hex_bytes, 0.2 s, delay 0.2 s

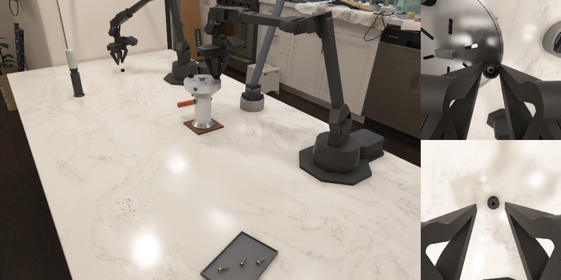R -486 513 1753, -1 100 0, 35 0 94, 36. L 23 370 1116, 1 100 -2, 78 1 62, 19. Camera 565, 0 49 87, 100 0 0

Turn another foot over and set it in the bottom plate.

7E280E8847FF7EC7FD7468008008008008008007BB
